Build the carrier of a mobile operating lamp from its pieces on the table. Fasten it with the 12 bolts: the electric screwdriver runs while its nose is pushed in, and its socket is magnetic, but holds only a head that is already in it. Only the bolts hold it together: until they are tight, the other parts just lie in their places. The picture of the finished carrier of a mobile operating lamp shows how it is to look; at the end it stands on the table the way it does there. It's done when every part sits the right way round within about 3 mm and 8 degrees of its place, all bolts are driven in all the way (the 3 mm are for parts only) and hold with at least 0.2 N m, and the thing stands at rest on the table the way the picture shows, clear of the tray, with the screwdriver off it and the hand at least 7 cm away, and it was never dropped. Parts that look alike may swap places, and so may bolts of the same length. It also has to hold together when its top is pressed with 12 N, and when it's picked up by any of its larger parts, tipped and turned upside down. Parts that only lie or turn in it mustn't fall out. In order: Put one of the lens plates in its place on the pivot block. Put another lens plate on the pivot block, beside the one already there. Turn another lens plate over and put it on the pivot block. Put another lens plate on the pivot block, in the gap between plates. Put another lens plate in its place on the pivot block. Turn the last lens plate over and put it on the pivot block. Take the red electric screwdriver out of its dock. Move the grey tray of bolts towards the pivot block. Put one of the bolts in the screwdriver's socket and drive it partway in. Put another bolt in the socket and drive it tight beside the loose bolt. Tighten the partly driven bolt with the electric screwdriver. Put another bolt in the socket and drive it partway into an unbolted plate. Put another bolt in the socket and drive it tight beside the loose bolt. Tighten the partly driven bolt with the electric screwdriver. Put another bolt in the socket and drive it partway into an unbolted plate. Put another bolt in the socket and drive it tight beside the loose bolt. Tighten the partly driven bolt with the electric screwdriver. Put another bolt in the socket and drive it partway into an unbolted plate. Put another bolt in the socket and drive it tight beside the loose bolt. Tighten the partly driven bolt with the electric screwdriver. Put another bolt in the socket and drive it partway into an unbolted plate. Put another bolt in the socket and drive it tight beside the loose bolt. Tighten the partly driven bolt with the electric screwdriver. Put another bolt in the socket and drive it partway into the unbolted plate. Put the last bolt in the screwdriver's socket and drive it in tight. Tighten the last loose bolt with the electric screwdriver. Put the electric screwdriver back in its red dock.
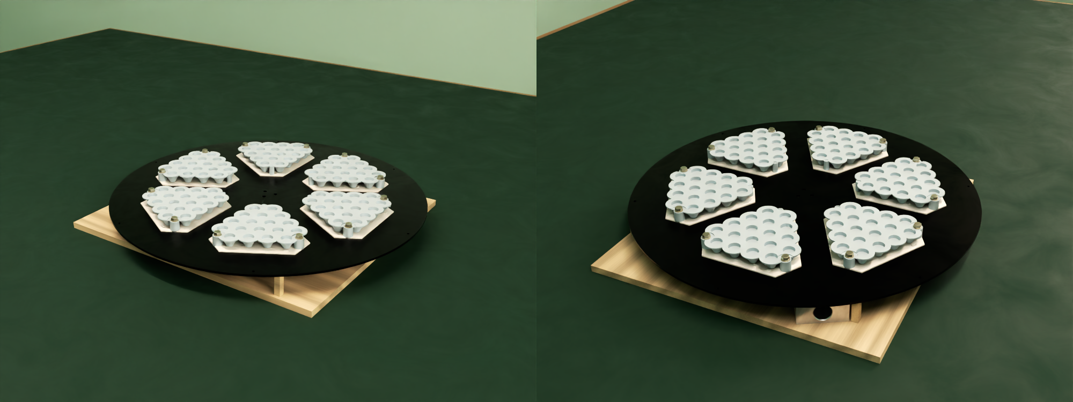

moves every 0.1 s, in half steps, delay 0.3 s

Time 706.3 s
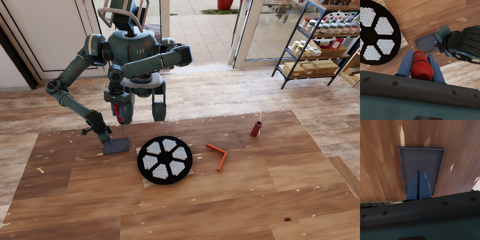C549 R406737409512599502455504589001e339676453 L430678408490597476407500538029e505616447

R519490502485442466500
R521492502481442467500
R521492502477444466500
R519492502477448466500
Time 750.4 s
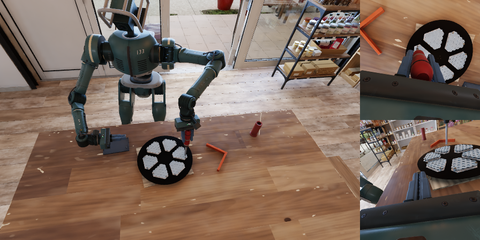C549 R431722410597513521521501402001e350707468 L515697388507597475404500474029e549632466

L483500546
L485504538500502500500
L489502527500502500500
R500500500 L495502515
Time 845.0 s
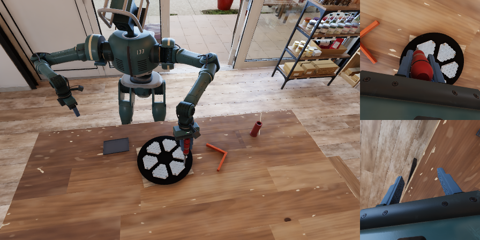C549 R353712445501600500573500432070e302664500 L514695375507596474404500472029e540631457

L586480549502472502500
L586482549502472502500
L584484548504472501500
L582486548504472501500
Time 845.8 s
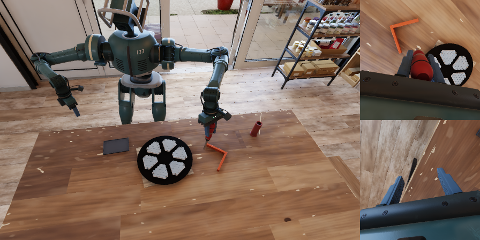C549 R353712445501600500573500432070e302664500 L542687390512597481418499443029e556632475

L586486549500470500500
L587486553500470498500
L591482555502470498500
L593478554502470500500
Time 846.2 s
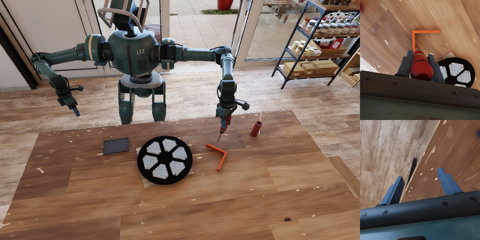C549 R353712445501600500573500432070e302664500 L565684403516598486435500424029e562636486

L590476551500470498500
L584480548499472496500
L580484549502474498500
L584484550500472498500
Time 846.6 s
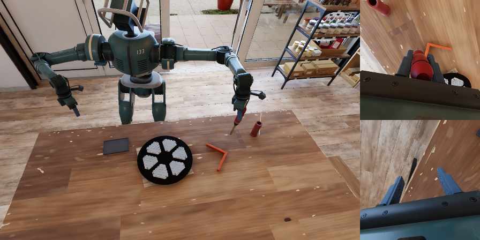C549 R353712445501600500573500432070e302664500 L585680414519598490454500411029e565640493

L588482551499470496500
L588480549499470494500e498486498
L583482546499472494500
L574488540499476496500
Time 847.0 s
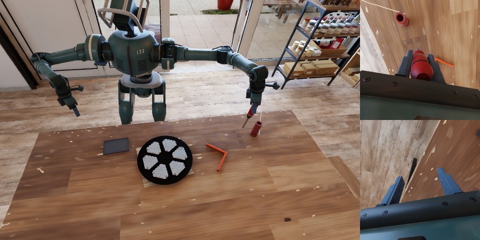C549 R353712445501600500573500432070e302664500 L604677425522597495474501404029e567642496

L560500534499480496500
L544506524499486496500
L530510514500490498500
L513512505
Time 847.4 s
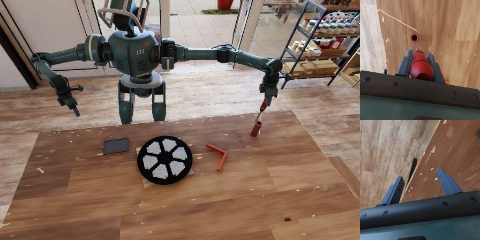C549 R353712445501600500573500432070e302664500 L620674434525597498493500400029e566639495

L502510500
hold
hold
hold
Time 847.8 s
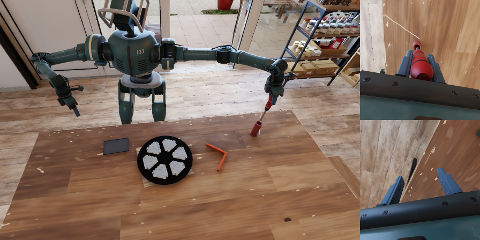C549 R353712445501600500573500432070e302664500 L629676439526597500503500400029e565639493

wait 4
L500498500
hold
hold
L500500500
L500506500
L498516502
L498528502
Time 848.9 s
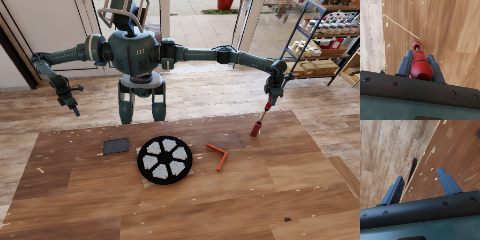C549 R353712445501600500573500432070e302664500 L629677439526596500503500400029e565640493

L498540500
L496552499
L496558499
L498560500
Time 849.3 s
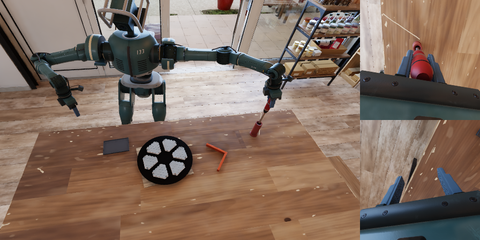C549 R353712445501600500573500432070e302664500 L629681439527596500503500400029e566642495

L500558500500500500500
L502550498
L500542498
L500530500
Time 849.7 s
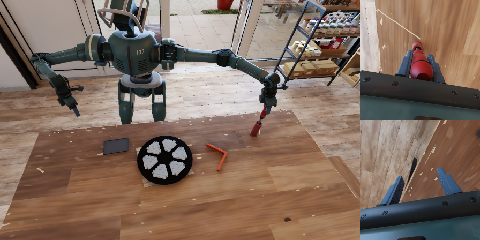C549 R353712445501600500573500432070e302664500 L629696439527596501503500400029e567646497

L500522502
L500516500
L498514500
L500510500
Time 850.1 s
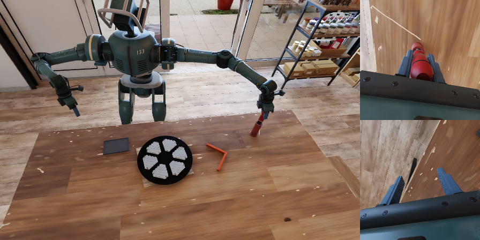C549 R353712445501600500573500432070e302664500 L629704438527596501503500400029e567648497

L500506500
L500502500
hold
hold
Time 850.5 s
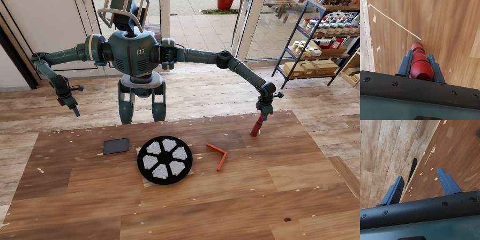C549 R353712445501600500573500432070e302664500 L629708439527596501503500400029e567649497

hold
hold
L498500500500500500540
hold
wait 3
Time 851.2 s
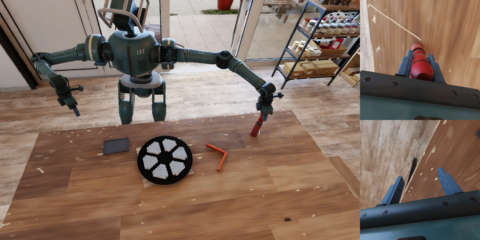C549 R353712445501600500573500432070e302664500 L629708438527596501503500400033e567649497

hold
hold
hold
L500496500
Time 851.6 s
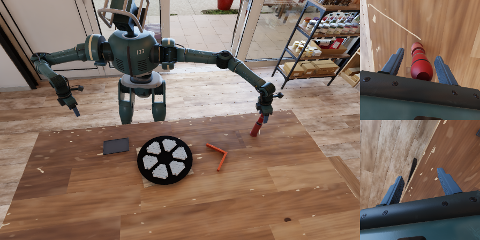C549 R353712445501600500573500432070e302664500 L629708439527596500503500400069e567649497

L498492500
L494480501
L492466502
L488452500
L482442500
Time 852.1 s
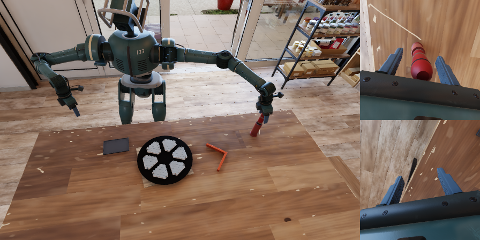C549 R353712445501600500573500432070e302664500 L629707439527596501503500400069e567649497

L480434500
L481432498
L483438497
L487446497
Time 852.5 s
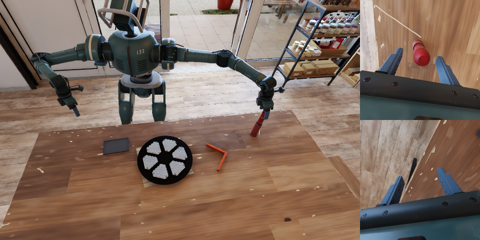C549 R353712445501600500573500432070e302664500 L626697439527596500503500400069e568649500

L489460498
L492474500
L496486501
L498494500
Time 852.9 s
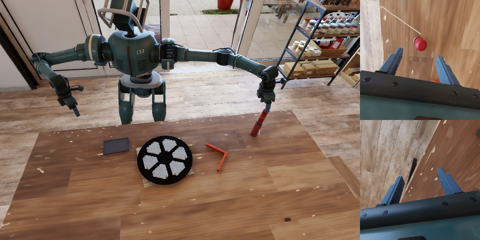C549 R353712445501600500573500432070e302664500 L623683438527596500503500400069e568647500

hold
hold
hold
hold
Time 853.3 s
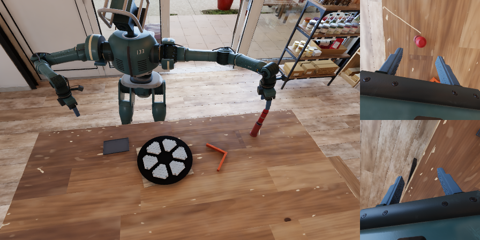C549 R353712445501600500573500432070e302664500 L621680439527596501503500400069e568646500

hold
hold
hold
hold
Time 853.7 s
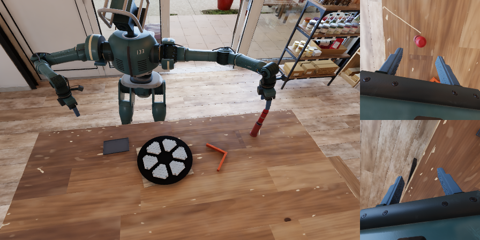C549 R353712445501600500573500432070e302664500 L621680438527596501503500400069e568646500

hold
hold
hold
hold
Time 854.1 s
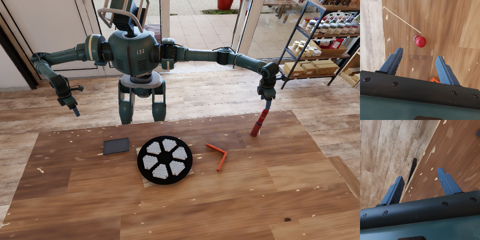C549 R353712445501600500573500432070e302664500 L621680438527596501503500400069e568646500

done
